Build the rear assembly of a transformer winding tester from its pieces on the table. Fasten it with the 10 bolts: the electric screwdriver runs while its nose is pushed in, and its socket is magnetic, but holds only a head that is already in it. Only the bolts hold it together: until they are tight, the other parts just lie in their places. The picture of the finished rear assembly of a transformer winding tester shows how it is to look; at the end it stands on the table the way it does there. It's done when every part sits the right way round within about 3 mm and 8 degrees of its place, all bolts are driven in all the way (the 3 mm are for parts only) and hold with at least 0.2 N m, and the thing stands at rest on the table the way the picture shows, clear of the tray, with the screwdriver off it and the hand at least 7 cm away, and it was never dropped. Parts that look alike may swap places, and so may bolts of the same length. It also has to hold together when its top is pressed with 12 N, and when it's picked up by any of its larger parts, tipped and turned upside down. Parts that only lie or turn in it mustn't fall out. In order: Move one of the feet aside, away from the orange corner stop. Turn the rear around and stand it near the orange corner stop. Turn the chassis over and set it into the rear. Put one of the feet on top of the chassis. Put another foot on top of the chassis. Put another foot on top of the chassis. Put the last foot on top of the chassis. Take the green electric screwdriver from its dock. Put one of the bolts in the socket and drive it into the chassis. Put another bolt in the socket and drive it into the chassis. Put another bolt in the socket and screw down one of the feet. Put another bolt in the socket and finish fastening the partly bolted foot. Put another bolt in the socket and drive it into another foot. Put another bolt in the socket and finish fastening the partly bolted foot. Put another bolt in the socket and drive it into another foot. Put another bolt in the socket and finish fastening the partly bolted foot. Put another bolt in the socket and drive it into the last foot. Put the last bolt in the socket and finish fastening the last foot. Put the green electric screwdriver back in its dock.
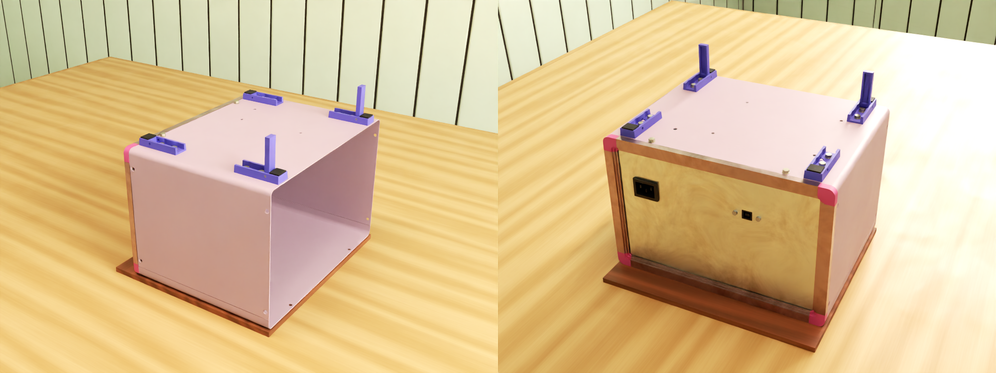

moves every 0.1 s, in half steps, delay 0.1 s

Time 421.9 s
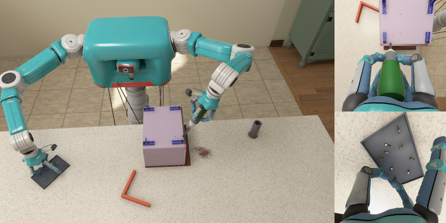C549 R362761395500600500468500405009t500489611i596500609m500511611r404500609e334692461 L535691413467594498431477568029t500523622i521500623m500481622r479500622e584667474

L453482498502500470500i460497469m499538470r539497470
L446484499501500466500i460497469m499538470r539497470
L449488502501500466500i460497469m499538470r539497470e447462468
L453492501500500472500i460497469m499538470r539497470e448456475
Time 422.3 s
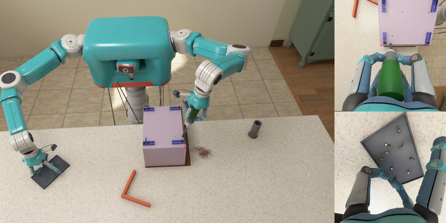C549 R362761395500600500468500405009t500489611i596500609m500511611r404500609e334692461 L528689412484599499428489568029t500523622i521500623m500481622r479500622e576662467

L462494501500500477500i460497469m499538470r539497470
L482496501i460497469m499538470r539497471e477478494
L496496501i460497469m499538470r539497471
Li460497469m499538470r539497471
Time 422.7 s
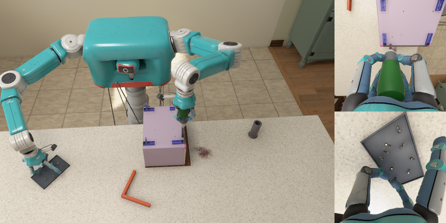C549 R362761395500600500468500405009t500489611i596500609m500511611r404500609e334692461 L521689412501600500427501568029t500523622i521500623m500481622r479500622e567655463

L500496503i460497469m499538470r539497471
Li460497469m499538470r539497471
Li460497469m499538470r539497471
Li460497469m499538470r539497471
Li460497469m499538470r539497471
Li460497469m499538470r539497471
L500502503i460497469m499538470r539497471
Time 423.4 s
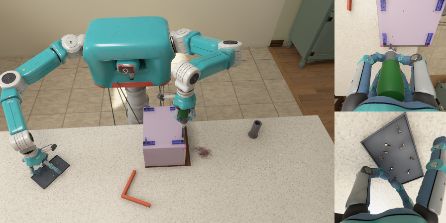C549 R362761395500600500468500405009t500489611i596500609m500511611r404500609e334692461 L521689412501600500427500568029t500523622i521500623m500481622r479500622e567655464

L500508503i460497469m499538470r539497471
L500512503i460497469m499538470r539497471
L501510501i460497469m499538470r539497471
L500508500i460497469m499538470r538497472
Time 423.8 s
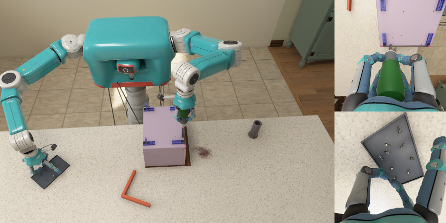C549 R362761395500600500468500405009t500489611i596500609m500511611r404500609e334692461 L521690412500600499427501568029t500523622i521500623m500481622r479500622e567655464

Li460497470m499538471r538497472
L501506501i460497469m499537471r538497472
Li460497469m499537471r538497472
L501506501i460497469m499538470r538497472
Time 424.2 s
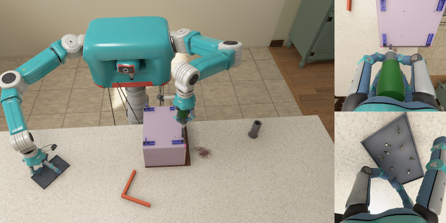C549 R362761395500600500468500405009t500489611i596500609m500511611r404500609e334693461 L521691412500600499427501568029t500523622i521500623m500481622r479500622e567656464

Li460497469m499538471r538497472
Li460497469m499537471r538497472
Li460497469m499537471r538497472
L501506501i460497469m499537471r538497472
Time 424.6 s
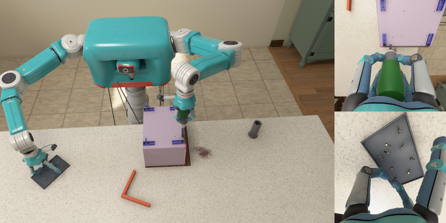C549 R362761395500600500468500405009t500489611i596500609m500511611r404500609e334693461 L521691412500600499427501568029t500523622i521500623m500481622r479500622e568656464

Li460497469m499537471r538497472
Li460497469m499537471r538497472
L501506501i460497469m499537471r538497472
Li460497469m499537471r538497472
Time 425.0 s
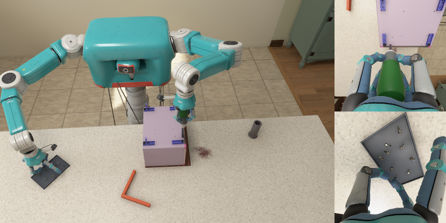C549 R362761395500600500468500405009t500489611i596500609m500511611r404500609e334692461 L521691412500600499427501568029t500523622i521500623m500481622r479500622e568656464

L500506500i460497469m499537471r538497472
Li460497469m499537471r538497472
Li460497469m499537471r538497472
L501506501i460497469m499537471r538497472
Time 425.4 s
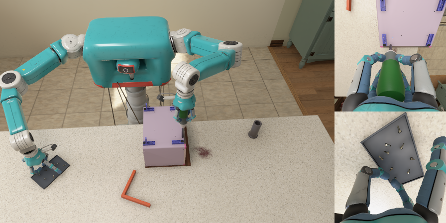C549 R362761395500600500468500405009t500489611i596500609m500511611r404500609e334692461 L521691412500600499427501568029t500523622i521500623m500481622r479500622e568656464

Li460497469m499537471r538497472
L501506501i460497469m499537471r538497472
Li460497469m499537471r538497472
Li460497469m499537471r538497472
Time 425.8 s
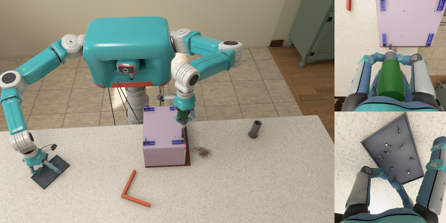C549 R362761395500600500468500405009t500489611i596500609m500511611r404500609e334692461 L521691412500600499427501568029t500523622i521500623m500481622r479500622e568656464

L501506501i460497469m499537471r538497472
Li460497469m499537471r538497472
L500506500i460497469m499537471r538497472
L500506500i460497469m499537471r538497472
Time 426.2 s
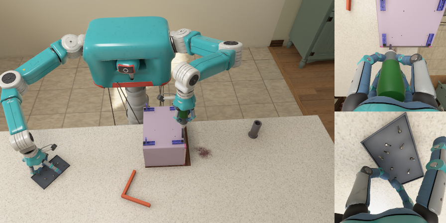C549 R362761395500600500468500405009t500489611i596500609m500511611r404500609e334692461 L521691412500600499427501568029t500523622i521500623m500481622r479500622e568656464

Li460497469m499537471r538497472
Li460497469m499537472r538497472
Li460497469m499537472r538497473
Li460497469m499537472r538497473e500554480
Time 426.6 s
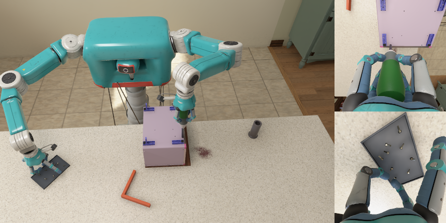C549 R362761395500600500468500405009t500489611i596500609m500511611r404500609e334692461 L521691412500600499427501568029t500523622i521500623m500481622r479500622e568656464

Li460497469m499537472r538497473
L503506500i460497469m499537472r538497473
L499498501i460497469m499537472r538497473
L499490501i460497469m499537472r538497473e497486503
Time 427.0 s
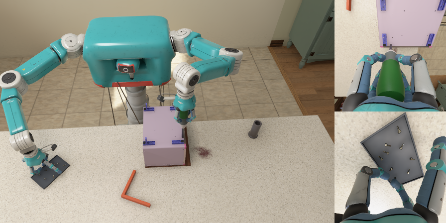C549 R362761395500600500468500405009t500489611i596500609m500511611r404500609e335692461 L521691412500600499427501568029t500523622i521500623m500481622r479500622e568662461

L500486500i460497468m499537471r538497472
L501476501i460497469m499537471r538497473e496474507
L503458503i460497468m499538470r539497472e493462510
L504448504i460497469m499538471r539497472e491458511
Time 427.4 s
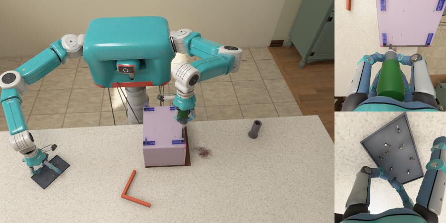C549 R362761395500600500468500405009t500489611i596500609m500511611r404500609e334692461 L521690412501600500427500568029t500523622i521500623m500481622r479500622e567659462

L506458503i460497469m499538471r539497472
L504472501i460497469m499537471r539497472e496480507
L501484501i460497468m499538470r539497471
Li460497468m499538470r539497471
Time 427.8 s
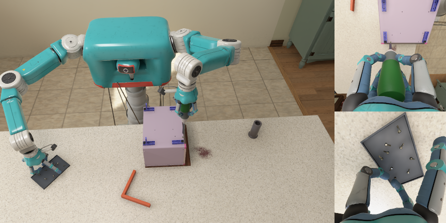C549 R362760395500600500468500405009t500489611i596500609m500511611r404500609e334692461 L522682412500600500427500568029t500523622i521500623m500481622r479500622e565652464

Li460497468m499538470r539497471
Li460497468m499538470r539497471
Li460497468m499538470r539497471
Li460497468m499538470r539497471
Li460497468m499538470r539497471
Li460497468m499538470r539497471
Li460497468m499538470r539497471
Li460497468m499538470r539497471
Li460497468m499538470r539497471
